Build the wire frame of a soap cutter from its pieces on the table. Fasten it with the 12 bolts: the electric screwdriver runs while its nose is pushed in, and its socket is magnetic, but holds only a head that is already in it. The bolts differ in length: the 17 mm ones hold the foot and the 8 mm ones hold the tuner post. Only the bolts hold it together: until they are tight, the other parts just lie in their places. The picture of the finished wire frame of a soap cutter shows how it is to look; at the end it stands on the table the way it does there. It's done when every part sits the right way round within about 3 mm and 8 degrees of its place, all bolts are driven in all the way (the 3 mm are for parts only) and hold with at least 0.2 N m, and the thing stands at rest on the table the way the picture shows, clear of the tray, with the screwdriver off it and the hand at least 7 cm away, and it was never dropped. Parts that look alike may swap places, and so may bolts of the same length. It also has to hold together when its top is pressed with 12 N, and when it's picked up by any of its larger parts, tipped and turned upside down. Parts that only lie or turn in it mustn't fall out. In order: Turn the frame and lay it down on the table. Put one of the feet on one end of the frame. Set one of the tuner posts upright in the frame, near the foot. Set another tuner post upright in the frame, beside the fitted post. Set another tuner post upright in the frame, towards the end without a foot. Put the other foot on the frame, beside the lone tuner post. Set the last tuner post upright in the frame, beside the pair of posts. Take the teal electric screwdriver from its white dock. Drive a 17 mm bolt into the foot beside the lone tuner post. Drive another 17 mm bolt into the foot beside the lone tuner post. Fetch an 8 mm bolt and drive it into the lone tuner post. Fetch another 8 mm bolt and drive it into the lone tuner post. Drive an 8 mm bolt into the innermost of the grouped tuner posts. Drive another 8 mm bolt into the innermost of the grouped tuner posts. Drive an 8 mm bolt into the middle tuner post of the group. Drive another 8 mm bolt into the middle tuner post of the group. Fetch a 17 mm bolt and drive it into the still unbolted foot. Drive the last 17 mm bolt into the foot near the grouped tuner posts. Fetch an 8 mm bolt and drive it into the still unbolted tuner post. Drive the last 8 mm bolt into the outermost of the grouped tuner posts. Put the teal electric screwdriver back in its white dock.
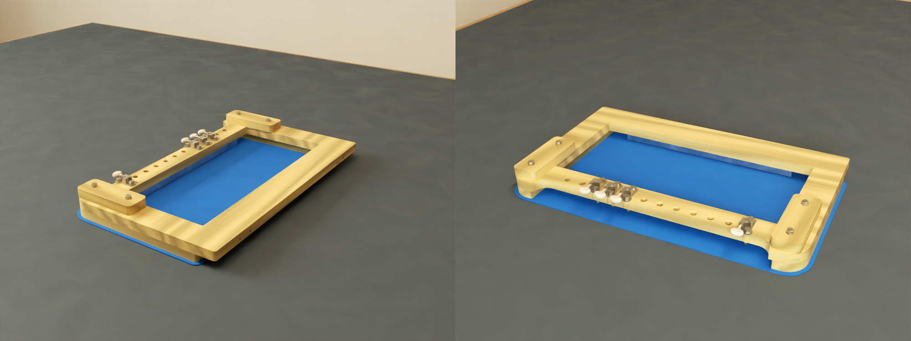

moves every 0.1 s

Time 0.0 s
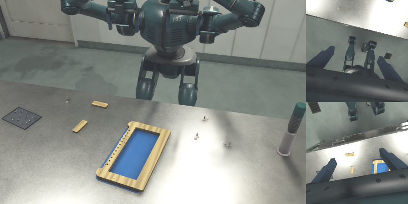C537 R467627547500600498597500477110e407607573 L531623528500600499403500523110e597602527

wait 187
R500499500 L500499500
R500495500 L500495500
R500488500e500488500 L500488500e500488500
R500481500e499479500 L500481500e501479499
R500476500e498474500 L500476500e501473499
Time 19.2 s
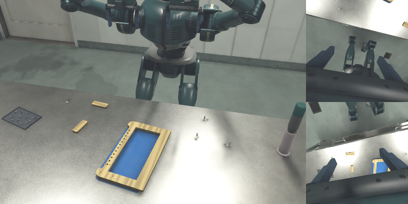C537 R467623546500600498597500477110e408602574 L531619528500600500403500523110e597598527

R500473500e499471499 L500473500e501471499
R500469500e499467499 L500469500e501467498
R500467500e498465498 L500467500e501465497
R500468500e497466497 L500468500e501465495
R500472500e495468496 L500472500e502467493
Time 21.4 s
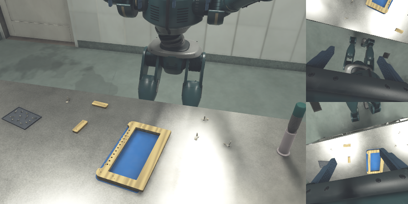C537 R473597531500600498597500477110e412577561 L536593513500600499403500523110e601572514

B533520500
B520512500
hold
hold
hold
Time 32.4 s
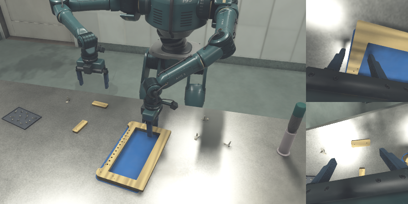C537 R433680518500600498597500477110e394610579 L500706470501600500464500407058e564619493

hold
L500499500500500500460
L501499500500500500460
L500500500500500500460
L500500500500500500460
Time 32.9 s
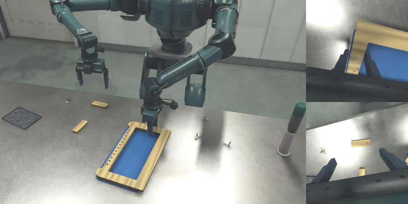C537 R433680518500600498597500477110e394610579 L500705470501600500465500407035e564619493

L500500500500500500465
hold
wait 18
L500496499
L500491499
L500482499
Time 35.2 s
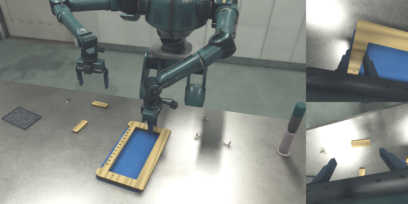C537 R433680518500600498597500477110e394610579 L500705471501600500464500407032e564618492

L500475500500501500500
L502477498499506500500
L504483494499513501500
L508491490499521501500
L511496487499526501500
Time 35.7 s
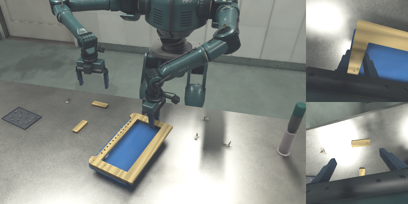C537 R433680518500600498597500477110e394610579 L502694468501600500447501415032e568613491

L513499485499529500500e508499499
Re500500500 L513499484498531500500
L513499484498532501500e509500499
Re500504501 L513500484499532501500
L513498483499532501500e507500499
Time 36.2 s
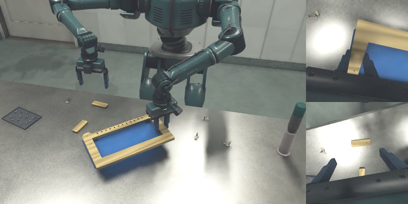C537 R433680518500600498597500477110e394609579 L509694459500600499408500460031e572614491

Re500504501 L514501485499532501500
L512498484499530501500e506500499
Re500504501 L511502487500528501500
L508503488499523501500
L508512492500516501500
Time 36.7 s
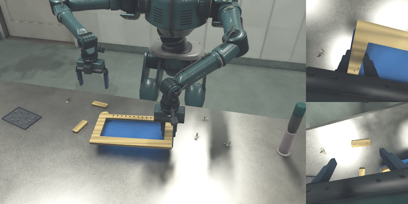C537 R433680518500600498597500477110e394610579 L516695452500600499401500514031e575616491

L503515495500509501500
L500520499
L500518501
L500513501e496506501
L500507500
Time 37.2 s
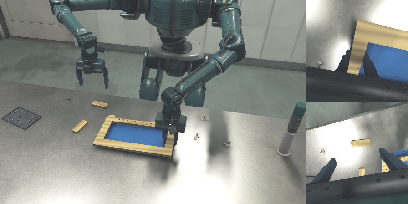C537 R433680518500600498597500477110e394610579 L517704451500600499402500522031e573622492

L499505501
hold
L500501500500501500500
hold
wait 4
L500501500500501500526
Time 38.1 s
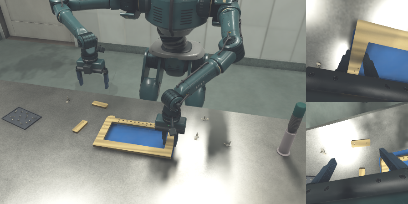C537 R433680518500600498597500477110e394610579 L517705451499600499402499522031e573622492

hold
hold
hold
L500500500
hold
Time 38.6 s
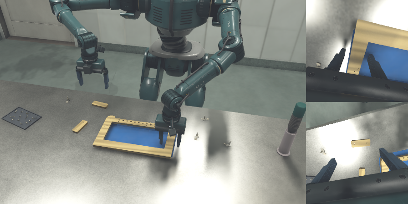C537 R433680518500600498597500477110e394610579 L517706451499600499403499523057e573622492

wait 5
L500497500
L500492500
L500482500
L500473500
L500469500
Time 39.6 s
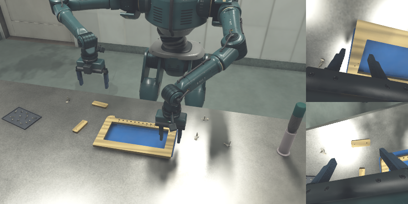C537 R433680518500600498597500477110e394610579 L517699451499600499403499523057e575618491

L500468500
L500474499
L500483500
L501492501
L500497500
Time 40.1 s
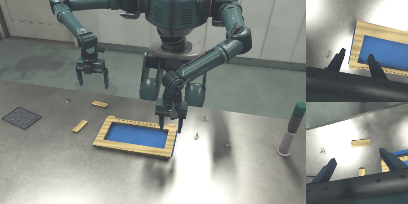C537 R433680518500600498597500477110e394610579 L517687451499600499403499523057e578612490

Le497496500
Re500500500
hold
hold
hold
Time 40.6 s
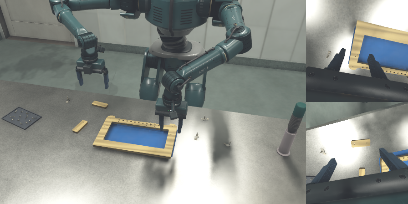C537 R433680518500600498597500477110e394610579 L517687451499600499403499523057e578612490

hold
hold
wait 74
R500500500500500500460
R500500500500502500460
R500501500500504500460
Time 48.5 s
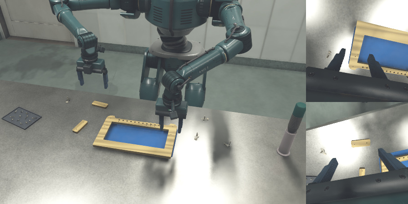C537 R433680518500600498597500476100e394610579 L517687451499600499403499523057e578612490

R501502500500508500460
R501502500500514500460
R502503500500520500464
R502505500500524500500
R502506499500528500500
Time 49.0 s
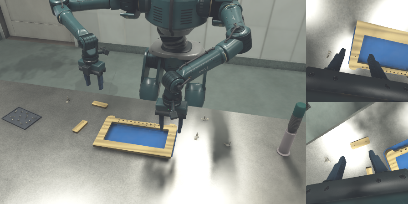C537 R434682518499600499586500448055e394611578 L517687451499600499403499523057e578612490

R502506499500531500500
R502506500500532500500
R502506500500533500500
R502506500500532500500e501500496
R503506499500532500500
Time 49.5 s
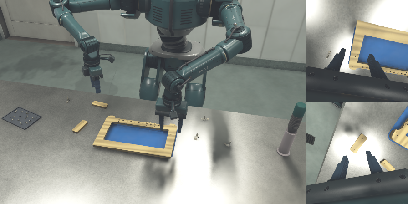C537 R436685518499600499542500409046e394612577 L517687451499600499403499523057e578612490

R503506499500533500500
R503506500500533500500
R502506500500531500500
R502506500500529500500
R502510500500524500500
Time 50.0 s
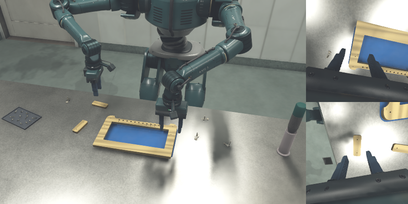C537 R438689517499600500484500401046e395614576 L517687451499600499403499523057e578612490

R502517500500517500500
R501519499500510500500
R500517500
R500511500
hold
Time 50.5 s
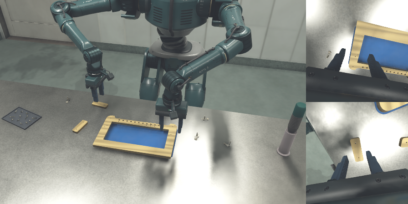C537 R439697517499600501467500406046e395617574 L517687451499600499403499523057e578612490

hold
hold
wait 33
R500501500500500500496
R500505500500501500500
R500510500
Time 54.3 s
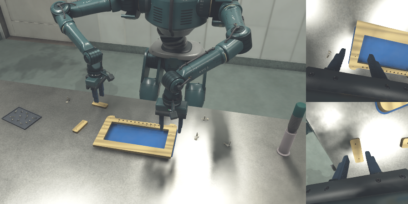C537 R439698517499600500466500406042e396617573 L517687451499600499403499523057e578612490

R500517500500501500500e502503495
R500522500500502500500
R500518499
R500512500
R500505500
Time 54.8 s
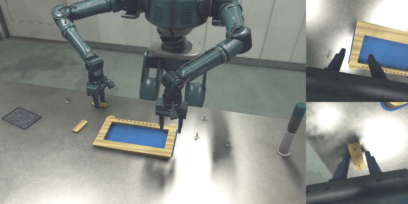C537 R439707517499600501465500406042e397620571 L517687451499600499403499523057e578612490

hold
hold
R500500500500500500493
hold
R500500500500500500493
hold
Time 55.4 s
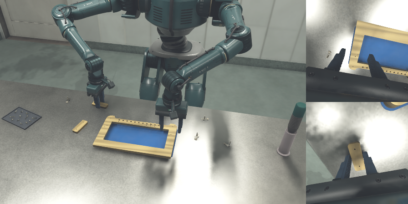C537 R439707517499600501465500406031e397620571 L517687451499600499403499523057e578612490

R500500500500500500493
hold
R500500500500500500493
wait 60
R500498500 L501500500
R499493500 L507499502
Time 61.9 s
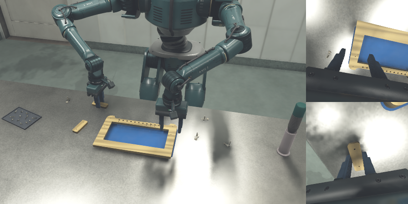C537 R439707517499600501465500406027e397620571 L517687451499600499403499523057e578612490

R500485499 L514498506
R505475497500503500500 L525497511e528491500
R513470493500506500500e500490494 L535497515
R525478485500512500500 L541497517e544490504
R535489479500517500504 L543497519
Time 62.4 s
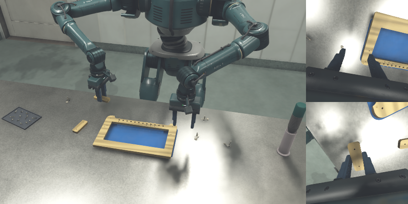C537 R444695514499600500455500410027e397617568 L532686457499600499403500523057e595609491

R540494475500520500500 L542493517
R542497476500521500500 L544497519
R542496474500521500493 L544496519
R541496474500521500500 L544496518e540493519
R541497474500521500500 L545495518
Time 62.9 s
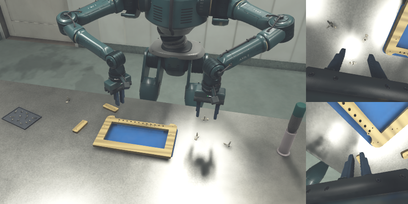C537 R467693500499600501425500434014e410620547 L555683467499600499403499523057e619604500

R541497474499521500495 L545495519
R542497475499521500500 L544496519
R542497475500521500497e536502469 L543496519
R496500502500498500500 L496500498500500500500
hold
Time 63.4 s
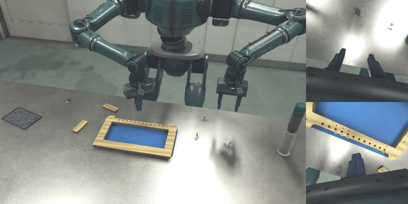C537 R483691490499600502410499456000e422622534 L573682474498600499403499522057e634604511

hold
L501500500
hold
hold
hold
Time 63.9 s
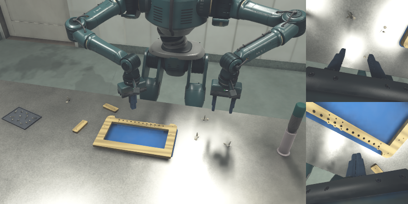C537 R480692492499600501412500452000e420622536 L569682473499600499403499523057e632604509

hold
hold
hold
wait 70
R500500500500500500540
R497500502500499500540
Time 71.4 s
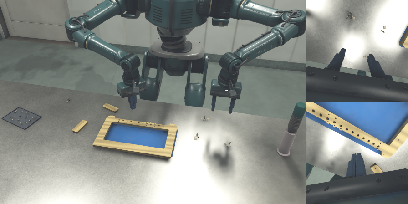C537 R479692492499600501412500452004e419622536 L569682473499600499403499523057e632604509

R494500505500497500540
R487499509500493500533
R480498513500490500500
R472497518500487500500
R467497523500484500500
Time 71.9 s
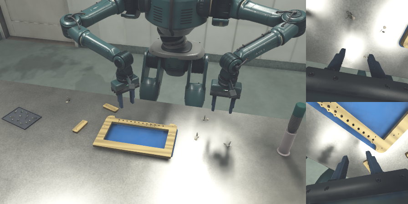C537 R471691498499600501420500440046e412620544 L569682473499600499403499523057e632604509

R465497524500483500500
R465497523500483500500
R470504520501486500500
R477513516501489500500
R487517510500493500500
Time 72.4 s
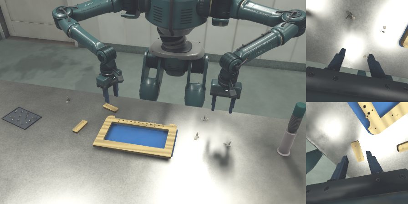C537 R454692509499600500440500420046e401618560 L569682473499600499403499523057e632604509

R495515504
R499509500
R500504500
R500501500
hold
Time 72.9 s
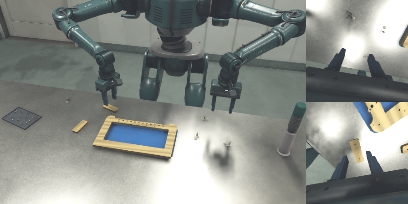C537 R452697510499600500442500419046e400620561 L569682473499600499403499523057e632604509

hold
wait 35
R500501500500499500496
R500506500
R499512501500498500500
R499519501500497500500
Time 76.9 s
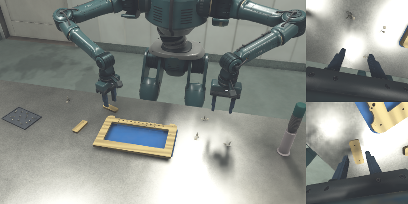C537 R452700510499600500444500417042e401621561 L569682473499600499403499523057e632604509

R499522501500497500500
R499517501
R499510500
hold
hold
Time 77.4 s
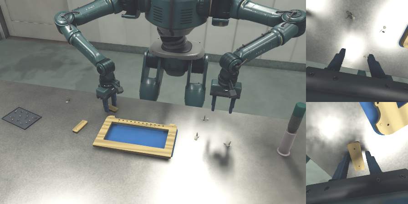C537 R452707510499600500446500416042e402624560 L569682473499600499403499523057e632604509

R500500500500500500493
hold
R500500500500500500493
hold
R500500500500500500493
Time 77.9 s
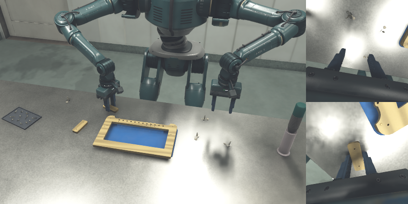C537 R452707510499600500446500416029e402624560 L569682473499600499403499523057e632604509

hold
hold
hold
R500500500500500500493
R500500500500500500504
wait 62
R500496500 L502500501
R500490500 L507499503
R504480498500502500500 L515499506
R510469494500505500500 L524498509
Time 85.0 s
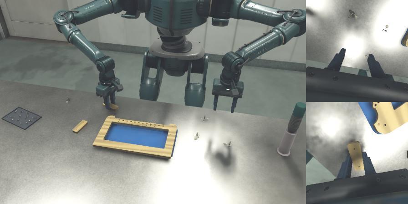C537 R452702510499600500445500417027e401622560 L572681475499600499403499523057e634605511

R520471487500510500500 L530498512
R532483480500516500500e517497469 L531498513501500499500e522498525
R539493475501520501500 L526498511
R542496473500521501500 L519499508
R543496473500522500500 L511500505
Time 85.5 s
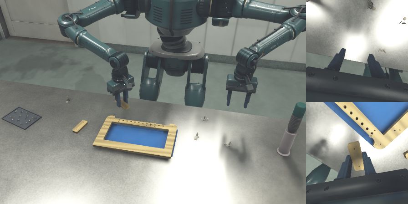C537 R470694499498600501423499437027e411622545 L586680481500600499403500523057e645605523

R543496472499522499500
R544496471499522500500
R544496472499522500500 L500500500
R544496473500522500500
R544497472500522500500
